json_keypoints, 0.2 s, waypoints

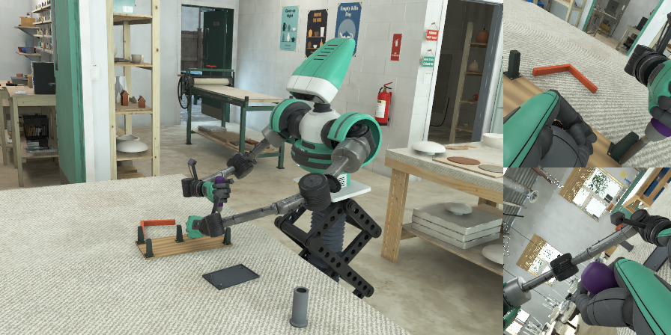R 410 -1 191, -86 50 12, 51 86 9, 0, tips 35 63 103, 20 35 71, 5 36 68, -9 33 63, -22 32 60. L 536 9 56, -62 -60 -50, -70 71 1, 0, tips 21 -44 81, 17 -47 124, 6 -43 74, -10 -40 66, -22 -39 60. Base. Camera 1165 1436 686, -48 -84 -25, -88 48 5
{"right": {"points": [513.3, -60.4, 176.1, 405.2, -9.2, 189.8, 415.4, 7.9, 191.6], "thumb": [35.4, 62.6, 103.3], "index": [19.6, 35.3, 71.4], "middle": [5.5, 36.2, 68.3], "ring": [-9.2, 32.7, 62.8], "little": [-22.2, 31.7, 59.8]}, "left": {"points": [609.6, 81.6, 116.8, 528.5, 16.3, 56.4, 542.5, 2.1, 56.2], "thumb": [20.6, -43.9, 80.5], "index": [17.4, -46.7, 124.2], "middle": [5.7, -43.5, 73.9], "ring": [-9.6, -39.9, 66.0], "little": [-22.2, -39.2, 59.8]}, "base": [0.0, 0.0, 0.000]}

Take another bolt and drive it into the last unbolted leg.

{"right": {"points": [512.8, -59.9, 176.5, 404.6, -8.7, 189.3, 414.8, 8.5, 191.1], "thumb": [34.2, 64.9, 102.2], "index": [21.5, 45.2, 55.3], "middle": [6.0, 45.2, 57.2], "ring": [-10.7, 44.5, 54.7], "little": [-22.2, 41.7, 48.8]}, "left": {"points": [609.4, 81.5, 117.0, 528.3, 16.2, 56.5, 542.4, 1.9, 56.3], "thumb": [20.6, -44.0, 80.6], "index": [16.9, -48.3, 125.0], "middle": [5.7, -43.5, 74.0], "ring": [-9.6, -39.9, 66.1]}}
